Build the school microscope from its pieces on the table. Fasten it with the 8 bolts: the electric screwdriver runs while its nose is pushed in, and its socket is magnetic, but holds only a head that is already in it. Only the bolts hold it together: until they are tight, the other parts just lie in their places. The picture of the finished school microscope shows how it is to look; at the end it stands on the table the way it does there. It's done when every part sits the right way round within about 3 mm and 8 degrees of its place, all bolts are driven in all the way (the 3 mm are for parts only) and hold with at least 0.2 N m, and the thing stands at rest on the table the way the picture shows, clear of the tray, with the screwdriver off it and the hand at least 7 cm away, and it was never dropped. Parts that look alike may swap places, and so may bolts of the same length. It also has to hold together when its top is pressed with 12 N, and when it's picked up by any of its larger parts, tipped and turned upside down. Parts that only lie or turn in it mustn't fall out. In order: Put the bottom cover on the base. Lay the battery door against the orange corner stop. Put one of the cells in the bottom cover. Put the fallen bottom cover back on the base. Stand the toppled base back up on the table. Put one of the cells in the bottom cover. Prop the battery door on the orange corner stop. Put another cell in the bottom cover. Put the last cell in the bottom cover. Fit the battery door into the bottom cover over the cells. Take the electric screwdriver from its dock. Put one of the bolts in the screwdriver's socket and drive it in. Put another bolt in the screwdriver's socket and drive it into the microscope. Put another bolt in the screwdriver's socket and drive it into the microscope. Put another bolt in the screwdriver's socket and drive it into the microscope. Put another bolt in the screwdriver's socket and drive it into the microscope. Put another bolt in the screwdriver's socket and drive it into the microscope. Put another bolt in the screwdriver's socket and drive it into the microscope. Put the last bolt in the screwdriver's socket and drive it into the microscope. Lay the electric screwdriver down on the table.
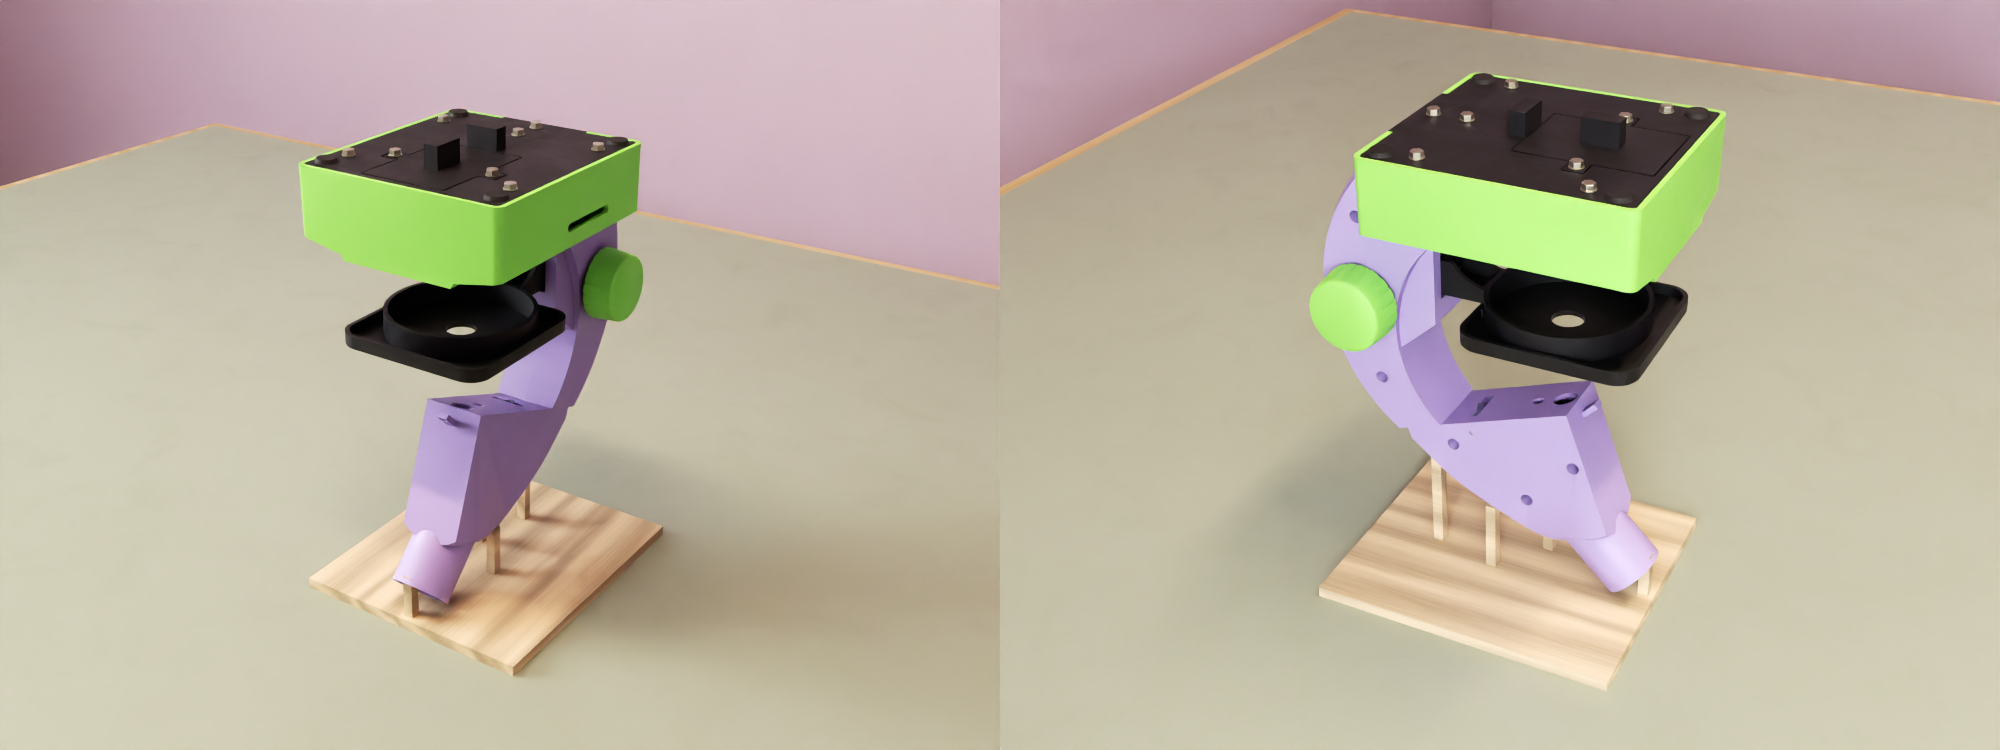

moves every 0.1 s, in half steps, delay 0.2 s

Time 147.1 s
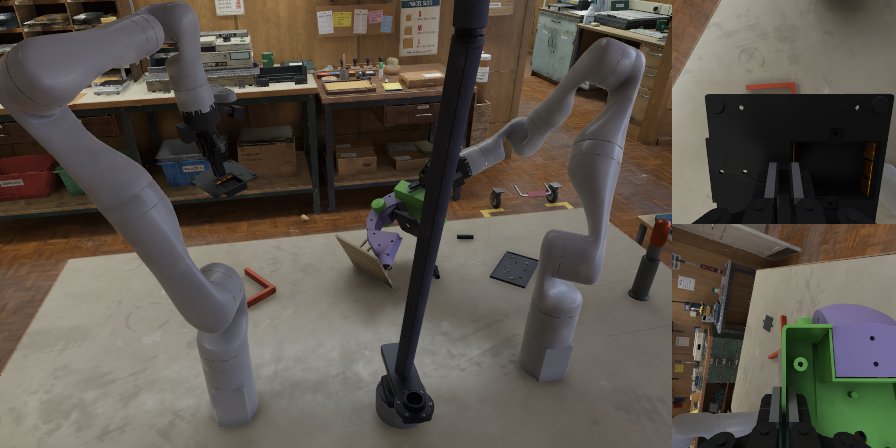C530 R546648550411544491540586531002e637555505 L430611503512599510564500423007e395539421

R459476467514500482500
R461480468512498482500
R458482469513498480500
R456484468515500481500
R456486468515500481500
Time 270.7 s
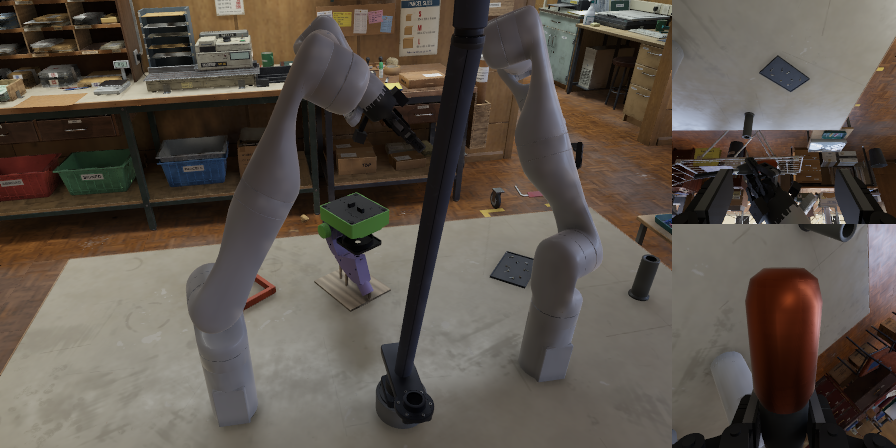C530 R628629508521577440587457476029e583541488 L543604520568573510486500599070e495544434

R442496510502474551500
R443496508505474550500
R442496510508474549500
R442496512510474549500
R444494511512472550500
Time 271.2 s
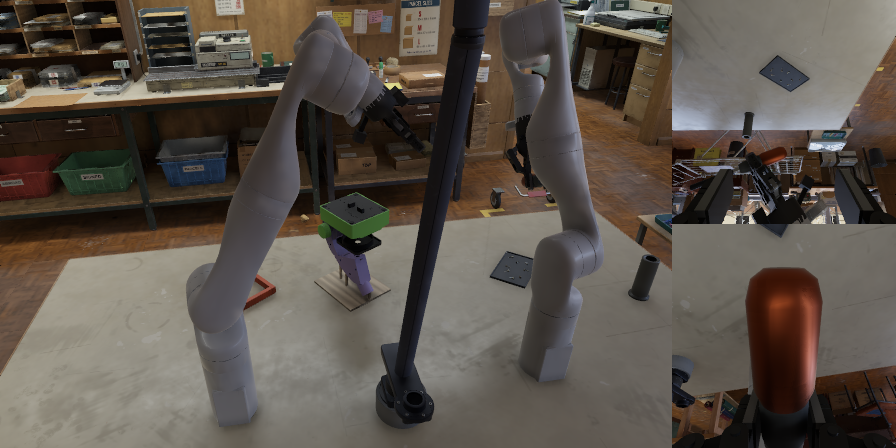C530 R612628511499583444600502501029e590538485 L543604520568573510486500599070e495544434

R442492510513472548500e516494488
R443492508516472547500
R443494508519472546500
R444494511521474545500
R442494510522474543500
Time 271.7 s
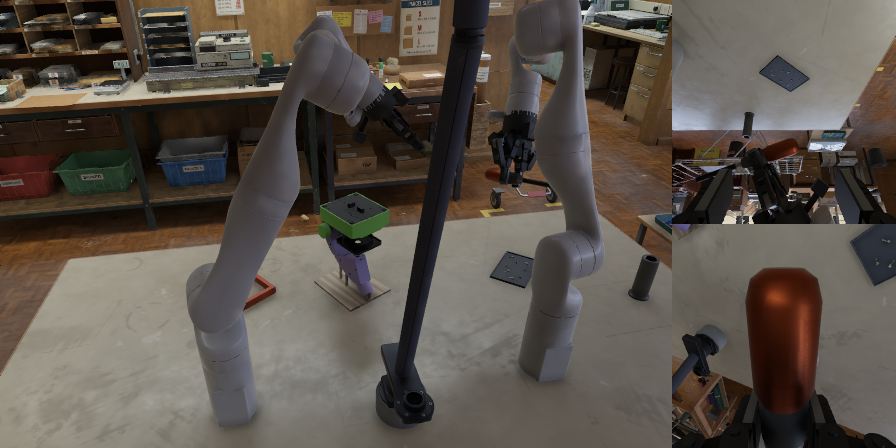C530 R597627514476584451586542530029e595536481 L543604520568573510486500599070e495544434

R442494510525474543500
R442494508526472541500
R442494510529474540500
R441494509530474541500
R442494510534476538500
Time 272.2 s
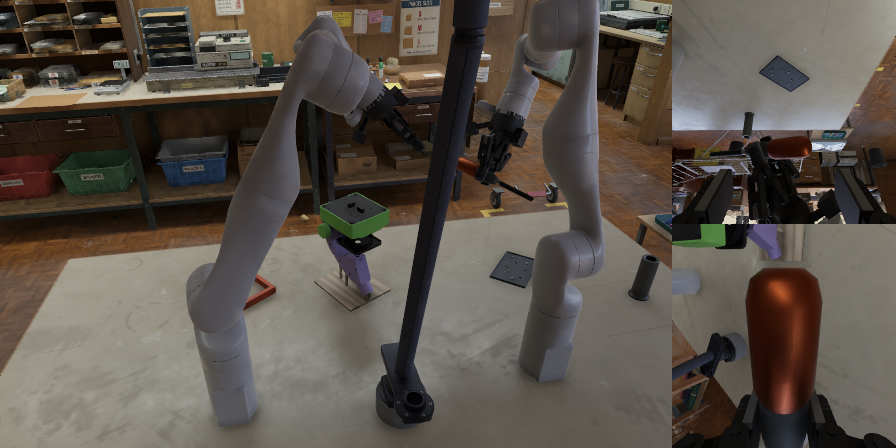C530 R581626516456580460553560560029e599534476 L543604520568573510486500599070e495544434

R444494511535476537500
R446492512536478535500
R447494510536478535500
R450496510539480532500
R451500510539482532500e525496484
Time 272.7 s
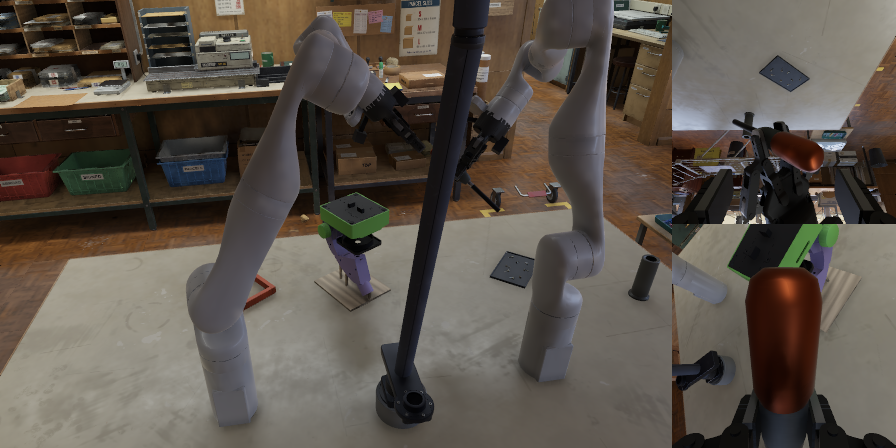C530 R566624519437572471516548586029e602533472 L543604520568573510486500599070e495544434

R462506507538484527500e533496488
R477514506535486523500e534498495
R485518503532488521500e531500501
R489524503529490518500
R495526502526492516500
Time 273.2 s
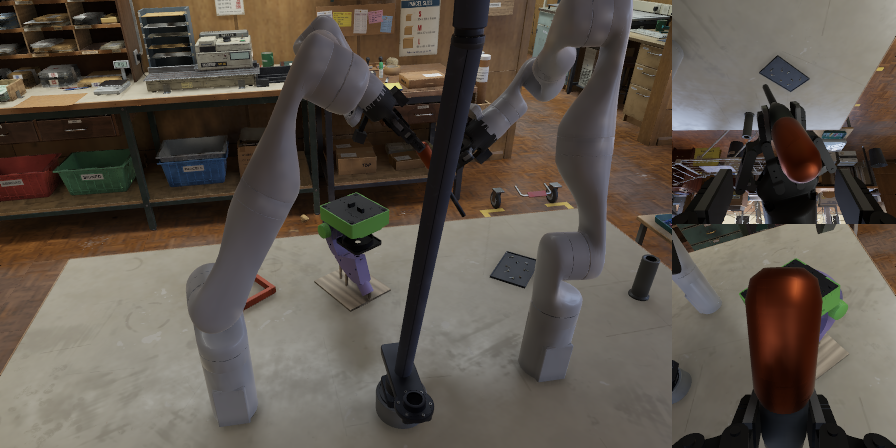C530 R555626521424562483492516598029e609532470 L543604520568573510486500599070e495544434

R501518503515496510500
R502506501
hold
hold
hold
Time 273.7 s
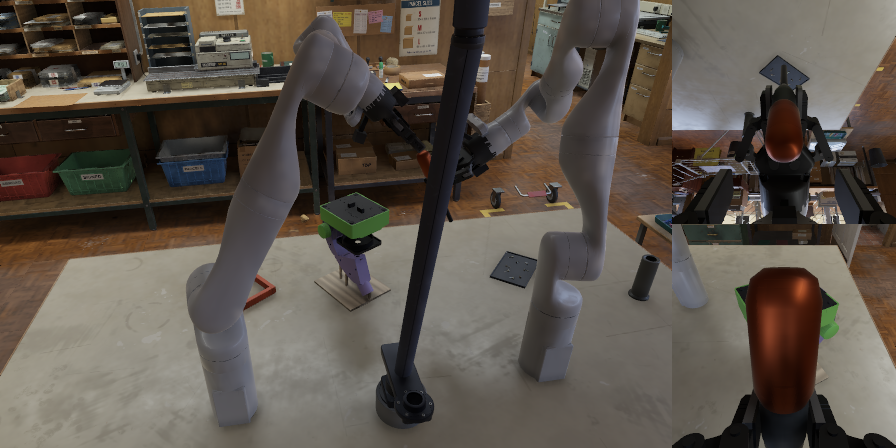C530 R554631521419557488486500599029e611533472 L543604520568573510486500599070e495544434

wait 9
L503504499500500500488
L507514499
L515528501500500500483
L520542504
L522548505498498499500
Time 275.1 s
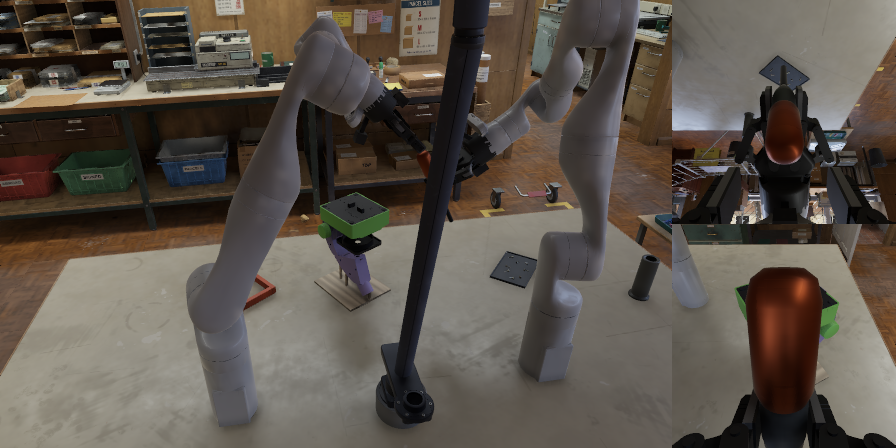C530 R554630521419557488486500599029e611533472 L545606520568573510486500599053e497545434

L522550505
L519542503500500500500
L515536501
L510522503
hold
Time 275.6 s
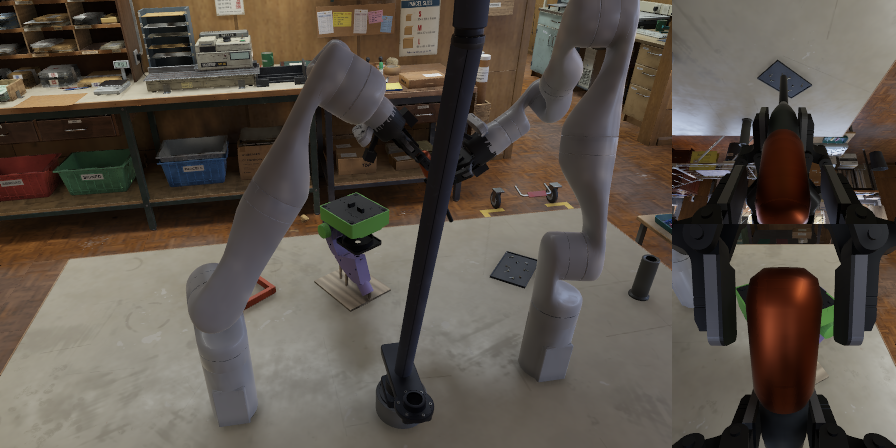C530 R554630521419557488486500599029e611533472 L550618520568573509486501599053e503549436

hold
L500498500
L500500500500500500460
L500500500500500500460
L500500500500500500460
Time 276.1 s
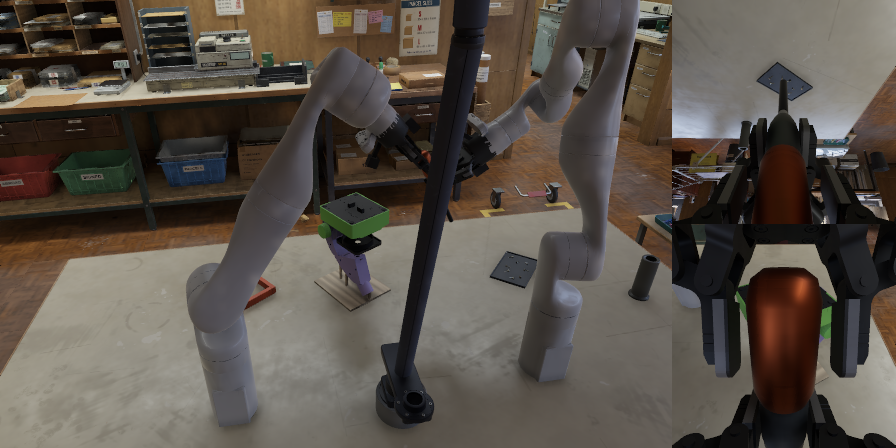C530 R554630521419557488486500599029e611533472 L551620521568573509486501599053e503550436

hold
L500500500500500500466
hold
hold
hold
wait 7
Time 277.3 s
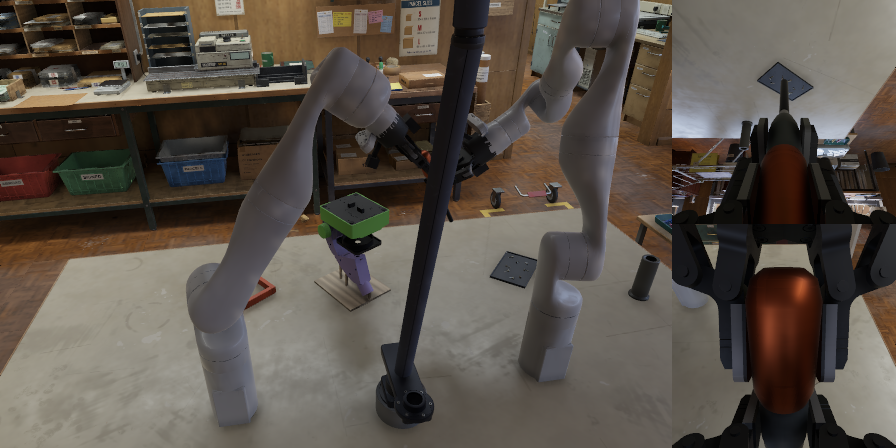C530 R554631521419557488486501599029e611533472 L551620521568573509486501599034e503550436

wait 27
R500500500502500501521
hold
hold
hold
hold
hold
R504496500
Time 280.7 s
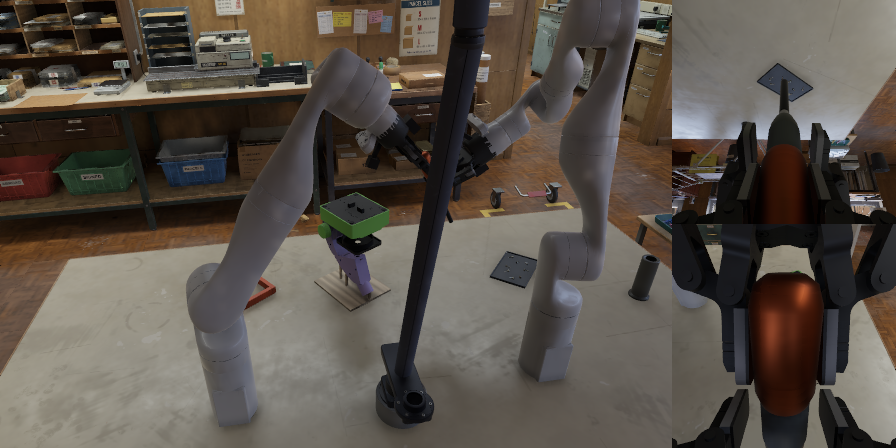C530 R554630521418557489486500599050e611533472 L551620521567573509486501599034e504550436

R514490503
R533478506
R554466508
R576472511497502494520 L496494503498496499500
R593500513491508482500 L486488509493488501500
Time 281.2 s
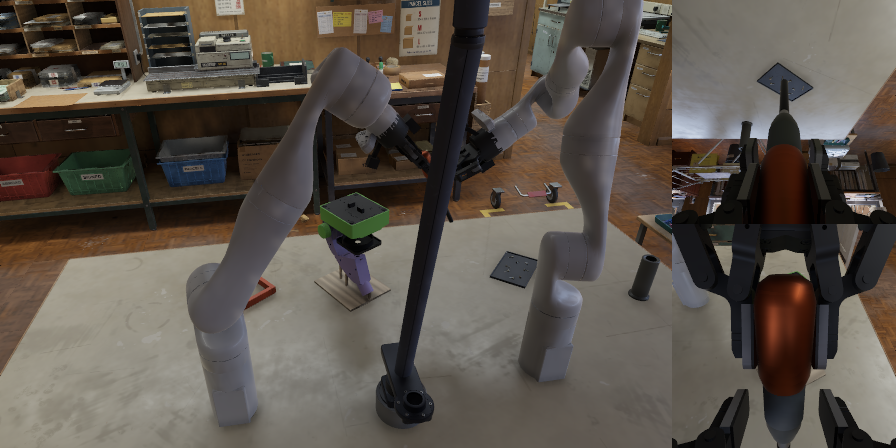C530 R561626522418557489486500599050e612532470 L551620521567573509486501599034e504550436

R595530512485512472500 L475480516486478501500e504504502
R587554510485516465500 L465470524479468500500e516514508
R579570508486518463500 L461466527475462500500e520518513
R575574508488518462500 L457464525475460500500
R577576509488520462500 L457466520475460500500
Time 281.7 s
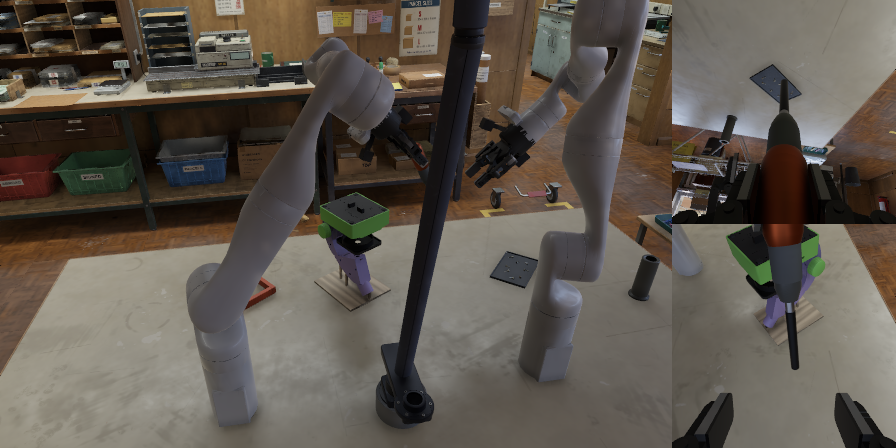C530 R585634525434574491500512599070e613533471 L544614526564575514463515592034e506552437

R577574509489522460500 L459464512476458499500
R577576509491524461500 L462464503476458499500
R574572510495524463500 L467466489477458497500
R572570509495524463500 L468464483478458495500
R567566511497524462500 L471466473478460495500e504498466
